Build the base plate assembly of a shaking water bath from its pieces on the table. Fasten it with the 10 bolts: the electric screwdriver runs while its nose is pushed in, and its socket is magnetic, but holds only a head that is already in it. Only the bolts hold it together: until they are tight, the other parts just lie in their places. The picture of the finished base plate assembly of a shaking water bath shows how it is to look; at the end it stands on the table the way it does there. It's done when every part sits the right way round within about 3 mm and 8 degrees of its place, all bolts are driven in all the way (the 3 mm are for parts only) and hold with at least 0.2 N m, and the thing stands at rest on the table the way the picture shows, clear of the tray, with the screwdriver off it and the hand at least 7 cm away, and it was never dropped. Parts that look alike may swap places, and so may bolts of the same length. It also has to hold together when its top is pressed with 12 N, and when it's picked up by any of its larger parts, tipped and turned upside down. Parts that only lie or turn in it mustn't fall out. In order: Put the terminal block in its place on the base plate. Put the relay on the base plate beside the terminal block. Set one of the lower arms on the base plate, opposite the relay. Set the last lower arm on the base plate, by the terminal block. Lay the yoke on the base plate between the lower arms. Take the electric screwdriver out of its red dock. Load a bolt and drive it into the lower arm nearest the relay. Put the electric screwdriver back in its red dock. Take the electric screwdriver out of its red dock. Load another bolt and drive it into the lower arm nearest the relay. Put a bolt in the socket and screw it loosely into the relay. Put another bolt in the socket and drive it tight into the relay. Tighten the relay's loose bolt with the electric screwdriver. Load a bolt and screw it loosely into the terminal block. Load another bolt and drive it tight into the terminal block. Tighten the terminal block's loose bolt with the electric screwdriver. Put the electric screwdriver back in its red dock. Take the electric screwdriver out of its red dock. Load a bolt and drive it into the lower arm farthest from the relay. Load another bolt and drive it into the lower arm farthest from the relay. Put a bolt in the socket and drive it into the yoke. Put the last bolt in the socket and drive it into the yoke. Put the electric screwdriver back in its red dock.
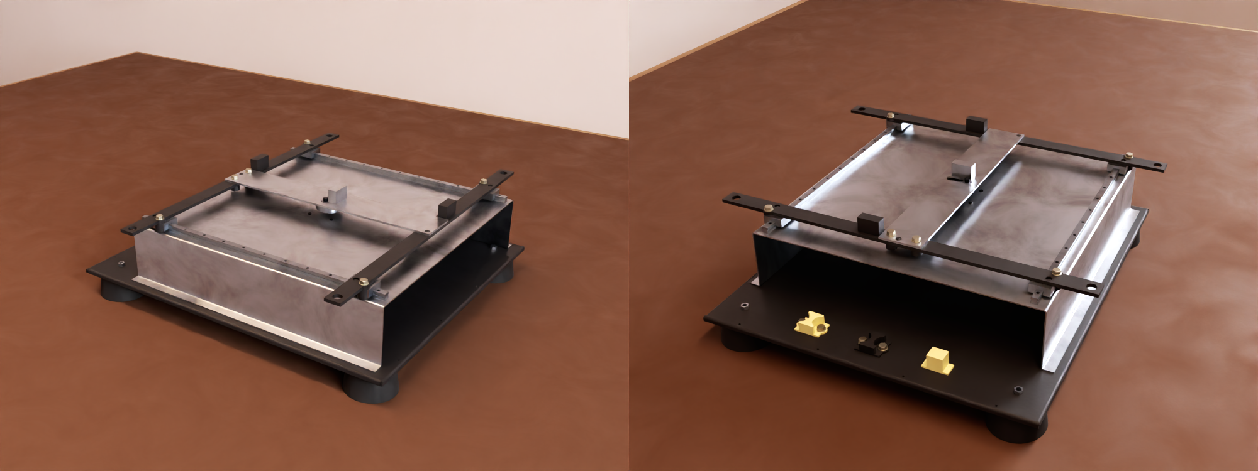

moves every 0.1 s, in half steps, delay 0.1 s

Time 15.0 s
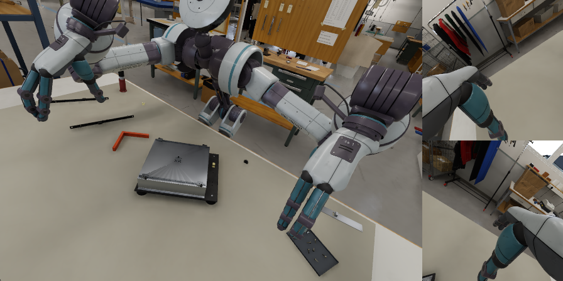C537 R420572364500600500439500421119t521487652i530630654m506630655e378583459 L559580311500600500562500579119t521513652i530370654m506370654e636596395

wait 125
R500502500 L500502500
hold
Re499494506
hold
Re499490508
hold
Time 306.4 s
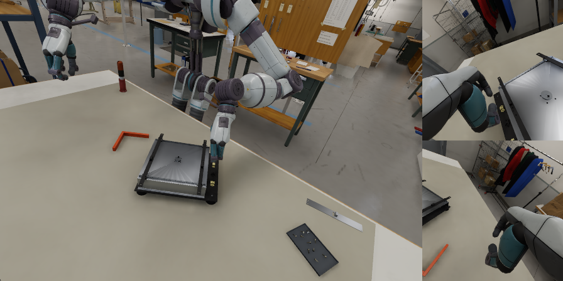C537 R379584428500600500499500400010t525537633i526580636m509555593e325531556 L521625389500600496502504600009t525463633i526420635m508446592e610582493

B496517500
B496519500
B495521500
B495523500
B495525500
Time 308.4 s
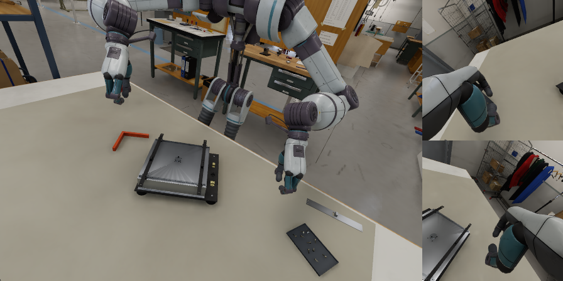C537 R439584399500600500499500400010t525537633i526580636m509555593e385531527 L581625361500600496502504600009t525463633i526420635m508446592e670582464

B491540500
B491540500
B492540500
B492540500
B491540500
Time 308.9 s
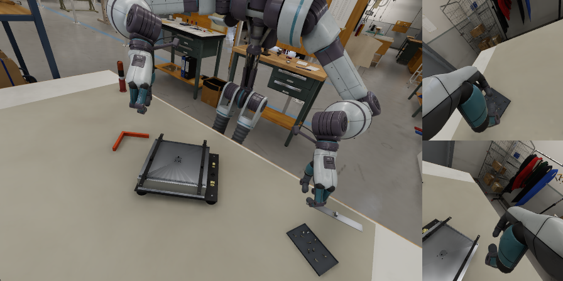C537 R460584390500600500499500400010t525537633i526580636m509555593e405531518 L601625351500600496502504600009t525463633i526420635m508446592e690582455

B491540500
Lm500500501 B491539500
B491538500
B492537500
B492537499
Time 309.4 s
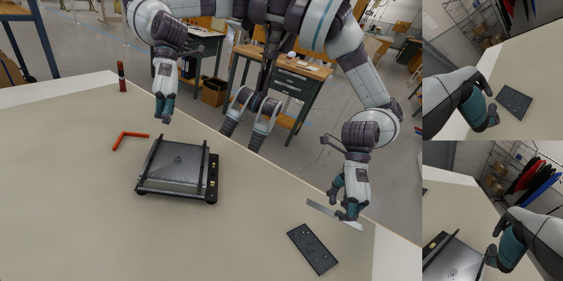C537 R480584380500600500499500400010t525537633i526580636m509555593e425531508 L622625341500600496502504600009t525463633i526420635m508446593e710582445

B492536499
B492535500
B493534501
B493533500
B493532500
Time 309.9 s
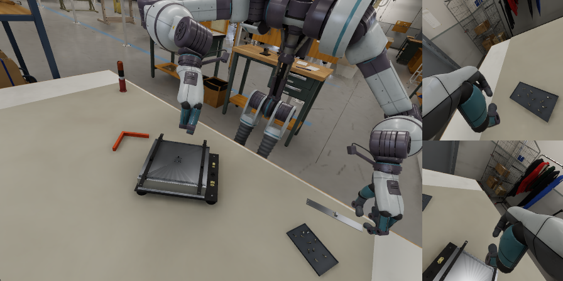C537 R498584371500600500499500400010t525537633i526580636m509555593e443531500 L640625333500600496502504600009t525463633i526420635m508446593e728582436

B493530500
B494528500
B494527500
B494526500
B495524500
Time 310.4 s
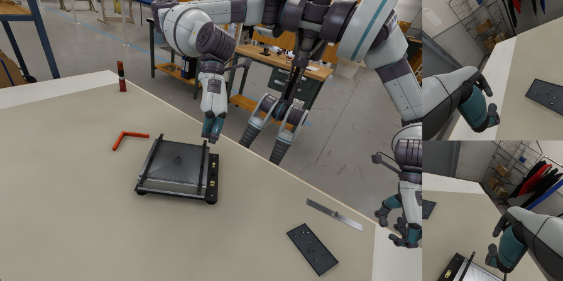C537 R513584364500600500499500400010t525537633i526580636m509555593e458531493 L655625325500600496502504600009t525463633i526420635m508446593e743582429

B495522500
B495520500
B496518500
B497517500
B497515500
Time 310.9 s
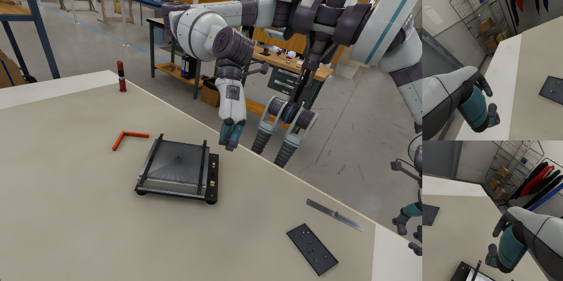C537 R524584359500600500499500400010t525537633i526580636m509555593e469531487 L666625320500600496502504600009t525463633i526420635m508446593e754582424

B497512500
B498510500
B498509500
B498507500
B499504500
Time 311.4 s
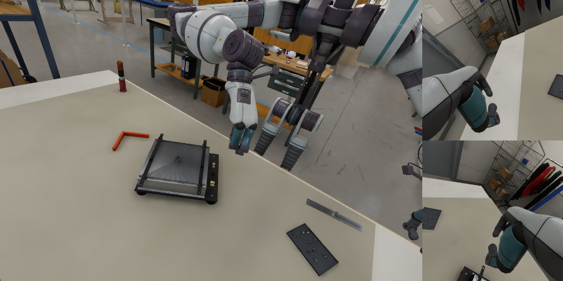C537 R530584356500600500499500400010t525537633i526580636m509555593e475531484 L672625317500600496502504600009t525463633i526420635m508446593e761582421

hold
hold
hold
hold
hold
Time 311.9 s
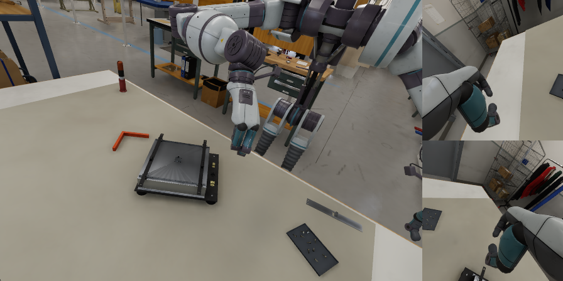C537 R531584356500600500499500400010t525537633i526580636m509555593e476531484 L672625317500600496502504600009t525463633i526420635m508446593e761582421

hold
hold
hold
hold
hold
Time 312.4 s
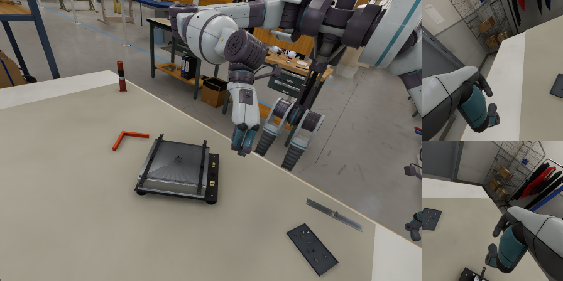C537 R531584356500600500499500400010t525537633i526580636m509555593e476531484 L673625317500600496502504600009t525463633i526420635m508446593e761582421

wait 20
Rt499499501i499501502m500500501
Rt500492509i499511512m499501514
Rt500474519i500530519m498512538
Rt500461518i505542515m499546556
Rt498460509i507533506m501571546
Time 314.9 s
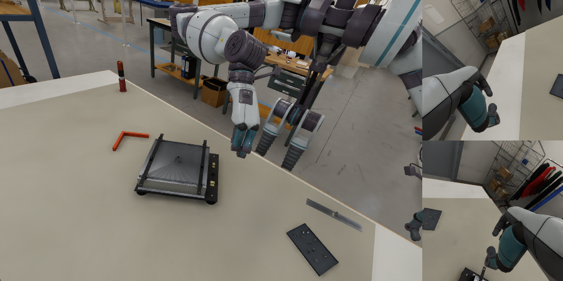C537 R531584356500600500499500400026t525528643i525593649m508555609e476531484 L672625317500600496502504600009t525463633i526420635m508446593e761582421

Rt498473501i507516500m502554524
Rt497488499i505507499m502531503
Rt498496499i502504499m501514499
hold
hold
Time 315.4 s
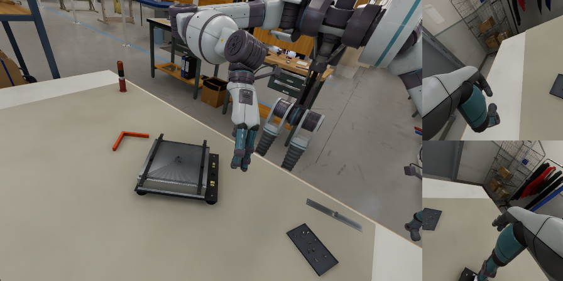C537 R531584356500600500499500400119t522487652i534628654m509625655e476531484 L672625317500600496502504600009t525463633i526420635m508446593e761582421

Rt500499500
hold
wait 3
Le489516509
Le472540523
Le461552529
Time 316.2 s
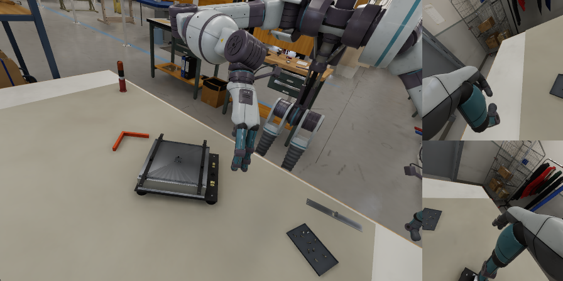C537 R531584356500600500499500400119t521486652i533630654m509630654e476531484 L672625317500600496503504600009t525463633i526420635m508446593e761584421

Le457554529
Le454552529
Le453550528
Le456542522
hold
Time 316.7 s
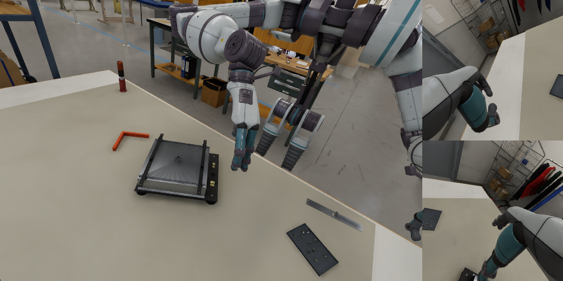C537 R531583356500600500499500400119t521486652i533630654m509630654e476530484 L672624317500600496503504600009t525463633i526420635m508446593e749598429

hold
hold
hold
hold
hold
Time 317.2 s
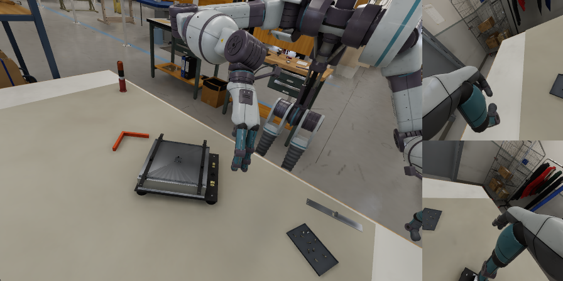C537 R531584356500600500499500400119t521486652i533630654m509630654e476531484 L673625317500600496503504600009t525463633i526420635m508446593e746600431

hold
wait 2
Re500510500
Re507536502
Re514560502
Re518568501
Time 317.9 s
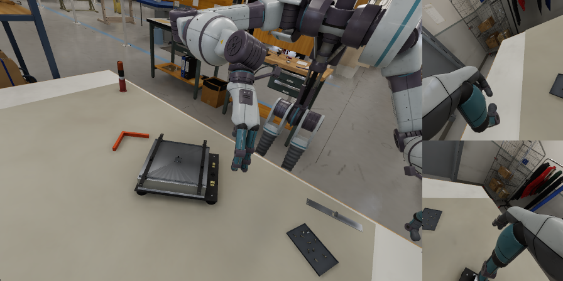C537 R531584356501600500499500400119t521486652i533630654m509630654e477534484 L673625317500600496503504600009t525463633i526420635m508446593e746600431

Re521572501
Re524570498
Re529568497
Re532568495
Re535568492
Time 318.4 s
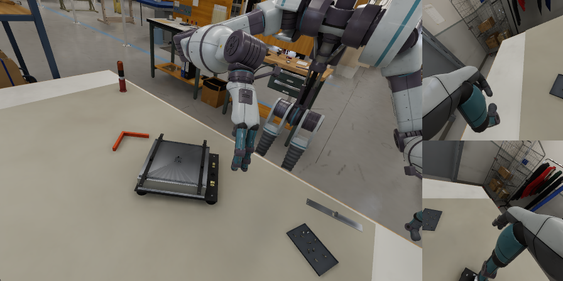C537 R531584356501600500499500400119t521486652i533630654m509630654e483553484 L672625317500600496503504600009t525463633i526420635m508446593e746600431

Re539568491
Re542568489
Re546566486
Re549564484
Re553560483
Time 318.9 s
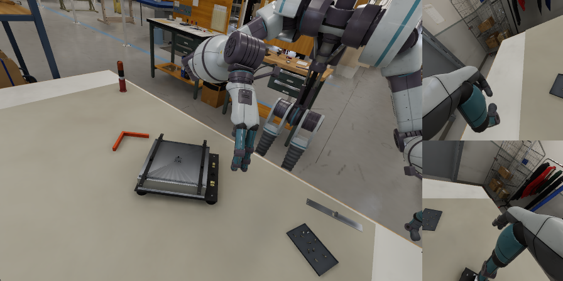C537 R531584356501600500499500400119t521486652i533630654m509630654e494572482 L673625317500600496503504600009t525463633i526420635m508446593e746600431

Re556560480
Re559558478
Re562556475
Re567550475
Re568546473
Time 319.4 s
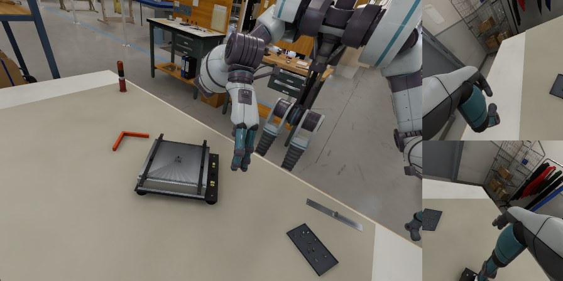C537 R531584356501600500499500400119t521486652i533630654m509630654e510588477 L672625317500600496503504600009t525463633i526420635m508446593e746600431

Re554534477
hold
hold
hold
hold
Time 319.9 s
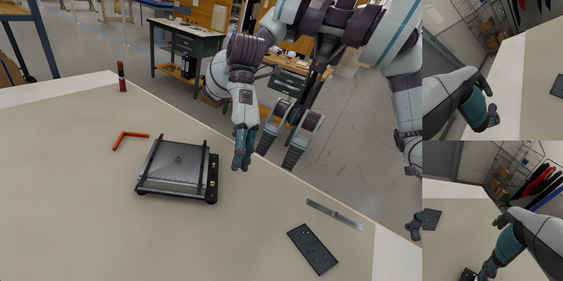C537 R531584356501600500499500400119t521486652i533630654m509630654e520596473 L672625317500600496502504600009t525463633i526420635m508446593e746600431

hold
hold
hold
R495500507t500505501i500497501m500496500 L500500503500506500500
R487502516500502500500t500509502i500493501m500493500 L495502507500514500500
R477504532500506500500t500512501i500490501m500490500 L493504511500524500500
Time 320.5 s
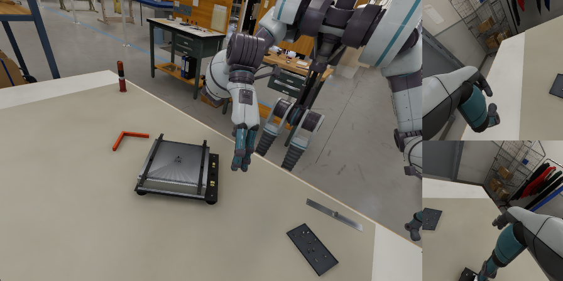C537 R531584356500600500499500400119t521487652i533629654m509630654e520596474 L672625317500600496504504600009t525463633i526420635m508446593e747600431

R466504548500510500500t500512501i500490500m500489500 L491506515500532500500
R455504565500512500500i500490499m500489500 L491508518500536500500
R445504578500512500500i500490500m500489500 L489508519500536500500
R440504584500514500500i500490500m500489500 L488508517500536503500
R438504583502514499500t500500498i500489500m500489500e486510575 L487508516500538503500
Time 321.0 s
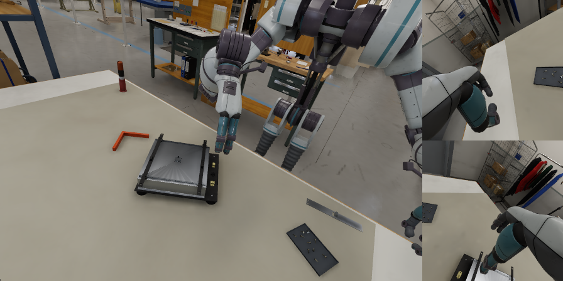C537 R520585371500600499490499401089t522503656i533612654m509613654e516598488 L670627321500600496533504594009t525463633i526420635m508446593e756592431

R440506582503514500500t500504499i500489500m500489500 L490508516501538502500
R441510580503514500500t500508499i500496500m500495500 L491508515501538502500
R440510582502514499500t500510500i500496500m500495500 L491510515501536502500
R437510581502516499500t500511500 L493508516500536500500
R437508581501516502500t500503500i500497500m500497500 L490506516500538500500
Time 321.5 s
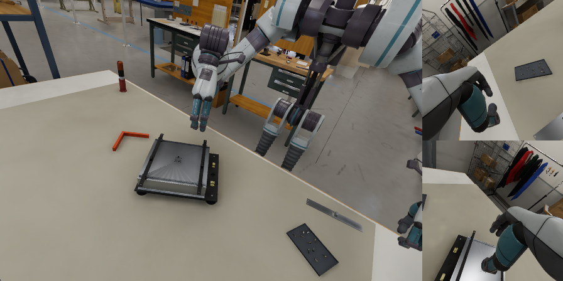C537 R504587394501600499476500403070t522510653i533601655m509600654e513600511 L667629326498600497563504577009t525463633i526420635m508446593e766579427

R436508583501514502500t500512499i500492499m500493498 L490508516501538502500
R437508584501514502500t501520498i500488499m500489498e501494581 L491508515501536502500
R438508583502514499500i500491499m500491498 L490508516501536502500
R440506584502514499500t499495501i500506501m500506502 L490508516503538500500
R440504584501516502500t499487501m500509502 L490508516502538499500
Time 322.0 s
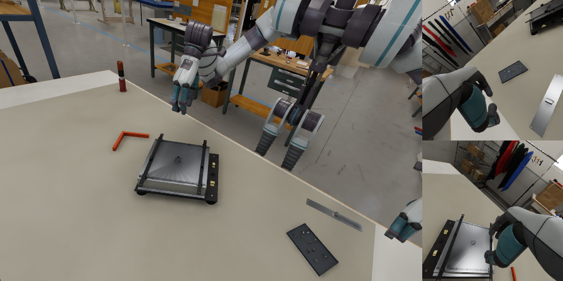C537 R487589417501600499463500407038t522531652i533588654m509589653e513599534 L664631330497600497586504550009t525463633i526420635m508446593e773566419

R440504584501516502500e514490571 L488508514500536500500e500474464
R441506586502514499500 L490508516501536502500
R441506583502514499500 L490508516503538500500
R441508580501514502500 L490510516502538499500
R441508580501514502500e521494552 L490508516502536499500
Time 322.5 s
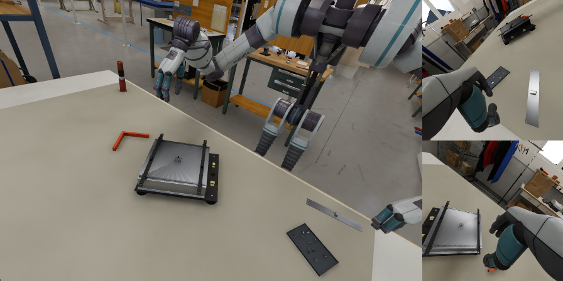C537 R470590440501600499450500413059t521518653i533598655m509598655e516596554 L661633335496600499598504517009t525463633i526420635m508446593e773558409

R440508582501516502500 L490508516502536499500
R438506583501516502500 L490508516500538500500
R440506584503514500500 L490506516500536500500
R440506584502514499500 L490508516502536499500
R438510583501516502500e521498529 L490508516502538499500
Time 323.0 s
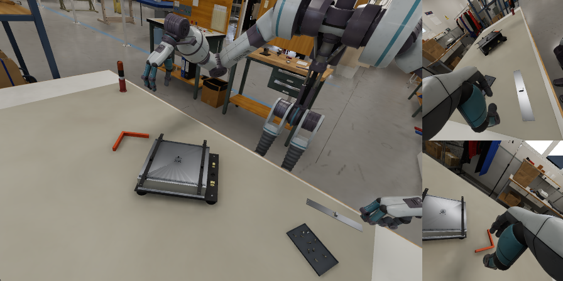C537 R454592463501600499439500421059t521518653i533598655m509598655e522594567 L659635339496600499598504482009t525463633i526420635m508446593e770556400

R440510582501516502500 L488508514502536499500
R440508582501514502500 L488508514502536499500
R440506584501514502500 L490508516502538499500
R440506584501516502500 L490508516502536499500
R441506583500516500500 L490506516502536499500
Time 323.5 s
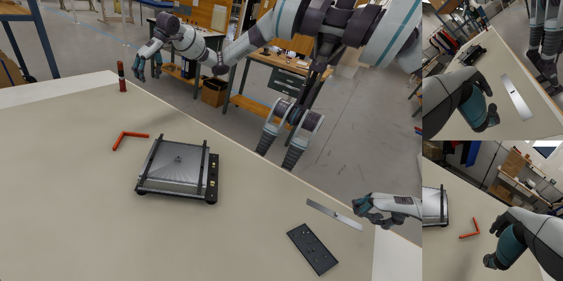C537 R439594484501600499429500429059t521518653i533598655m509598655e527593575 L656637343497600501588503452009t525463633i526420635m508446593e764558391

R441506583500514500500 L490506516502536499500
R441506583503514500500 L490508516500536500500
R438506583503516500500 L490510516500538500500
R436506583501516502500 L490508516502538499500
R437508581501514502500 L488506517502536499500
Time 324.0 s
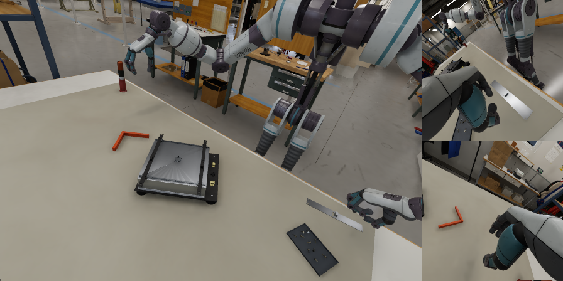C537 R421596510501600499419501441059t521518653i533598655m509598655e528590579 L653640348497600502563504422009t525463633i526420635m508446593e756563386

R440508582501514502500 L488508517500536497500
R441508583501516502500 L487508516500536497500
R440506582501516502500 L487506516500536500500
R438504583501514502500 L488508517500536500500
R438504583501514502500 L488508517500536497500
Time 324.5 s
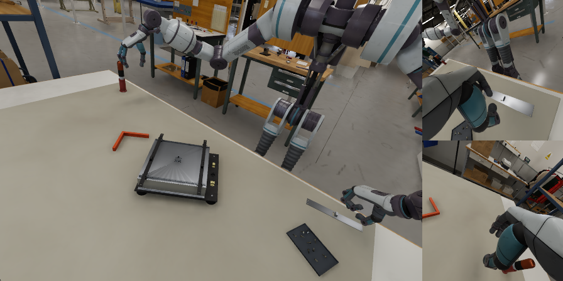C537 R406598530501600499412501452059t521518653i533598655m509598655e524585582 L650641352498600503535504407009t525463633i526420635m508446593e748569381

R440506582501514502500 L487506516500538497500
R439506580501516502500 L487506516500538500500
R439506580503516503500 L490508516500536500500
R437504581503514503500 L490510516500536497500e471508480
R437504581501514502500 L490508516500536497500e472490466
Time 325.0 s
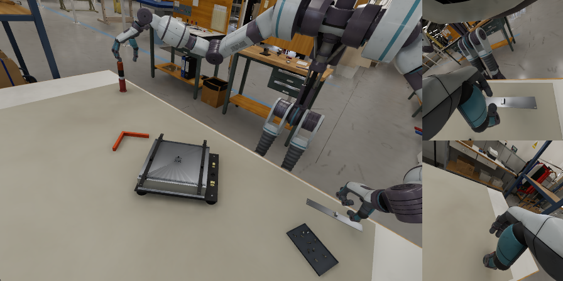C537 R388600555501600499406501466059t521518653i533598655m509598655e517578582 L647644357499600503497503400009t525463633i526420635m508446593e739574377

R442502578501514502500 L488506514499536498500e475476459
R450504569503514503500 L488506517500536500500e474482464
R459504554503510503500 L490506516500534500500e475486472
R472504538501506502500 L493508513502528499500e477486475
R483498521501504502500 L495502507500518500500e484486480
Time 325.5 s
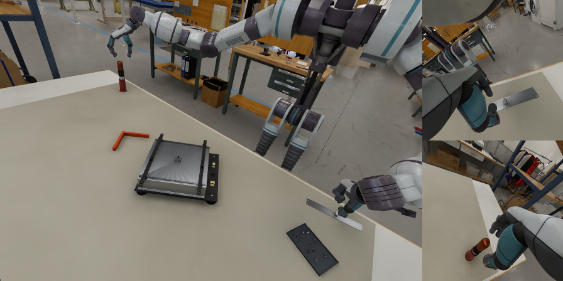C537 R373601575501600499403501477059t521518653i533598655m509598655e508568582 L644646362501600503464503407009t525463633i526420635m508446593e732570368

R495502509
hold
L500498500
hold
hold
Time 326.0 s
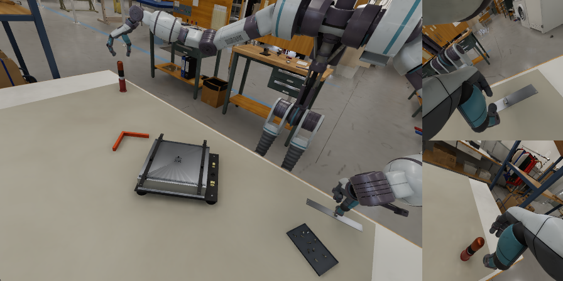C537 R371601578501600500402501479059t521518653i533598655m509598655e507566581 L644646363501600503456503410009t525463633i526420635m508446593e730568366

hold
hold
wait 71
Le498494494
Le497478484
Le496466475
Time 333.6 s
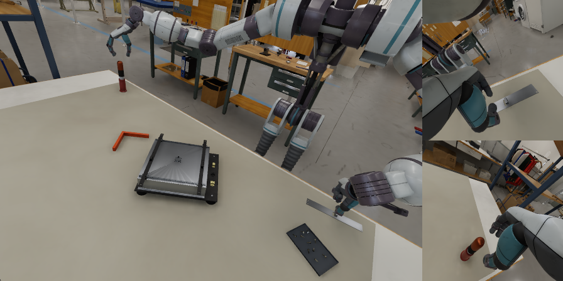C537 R371601578501600500402501479059t521518653i533598655m509598655e507567581 L644646363502600503456503410009t525463633i526420635m508446593e730568365

Le496464475
Le494466477
Le494464477
Le492466478
Le492468478
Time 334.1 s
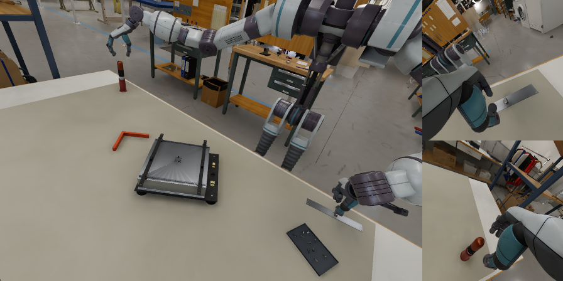C537 R371601578501600500402501479059t521518653i533598655m509598655e507566581 L644646363502600503456503410009t525463633i526420635m508446593e729558359

Le491468479
Le489470480
Le489470480
Le486462476
Le487466480
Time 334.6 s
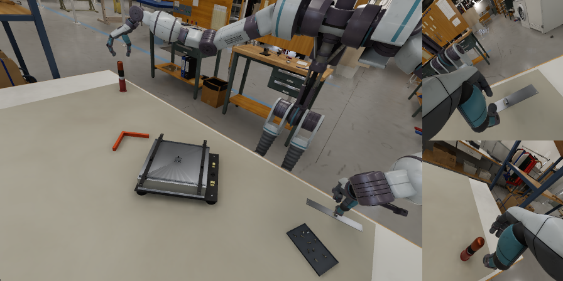C537 R371601578501600500402501479059t521518653i533598655m509598655e507567581 L644647363502600503456503410009t525463633i526420635m508446593e727550354

Le487470484
Le486472483
Le486472483
Le489476486
hold
